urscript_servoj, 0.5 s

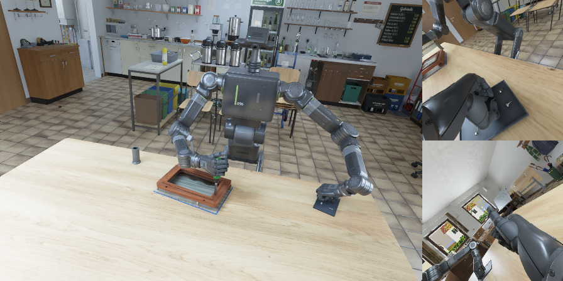R joints 29 25 -34 83 135 -47 -9, 470 -7 225, -37 93 8, 92 35 18, 0, tips 66 95 80, 22 43 73, 5 39 69, -11 36 69, -27 38 71. L joints 32 59 -43 65 98 -101 -116, 308 451 0, -21 5 -98, 44 90 -5, 2, tips 18 -34 106, 18 -60 108, 7 -43 74, -10 -41 66, -21 -39 59. Torso joints 310. Base. Camera 1392 79 779, -87 -17 -45, -23 97 7
servoj([0.5114, 0.4388, -0.5999, 1.4511, 2.3536, -0.8235, -0.1586]) # right
rq_move(255) # right
set_thumb([0.066, 0.095, 0.080]) # right
set_index([0.022, 0.043, 0.073]) # right
set_middle([0.005, 0.039, 0.069]) # right
set_ring([-0.011, 0.036, 0.069]) # right
set_little([-0.027, 0.038, 0.071]) # right
servoj([0.5635, 1.0328, -0.7568, 1.1383, 1.7159, -1.7654, -2.0307]) # left
rq_move(248) # left
set_thumb([0.018, -0.034, 0.106]) # left
set_index([0.018, -0.060, 0.108]) # left
set_middle([0.007, -0.043, 0.074]) # left
set_ring([-0.010, -0.041, 0.066]) # left
set_little([-0.021, -0.039, 0.059]) # left
set_torso([0.310])
set_base([0.000, 0.000, 0.0000])

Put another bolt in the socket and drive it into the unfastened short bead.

servoj([0.5020, 0.4294, -0.5959, 1.4407, 2.3623, -0.8267, -0.1628]) # right
set_thumb([0.064, 0.096, 0.080]) # right
set_index([0.022, 0.043, 0.069]) # right
set_middle([0.005, 0.041, 0.065]) # right
set_ring([-0.012, 0.038, 0.064]) # right
set_little([-0.027, 0.038, 0.068]) # right
servoj([0.5657, 1.0213, -0.7602, 1.1187, 1.7069, -1.7617, -2.0426]) # left
rq_move(253) # left
set_thumb([0.017, -0.034, 0.106]) # left
set_index([0.018, -0.058, 0.107]) # left
set_ring([-0.010, -0.041, 0.065]) # left
set_base([0.000, 0.000, -0.0002])
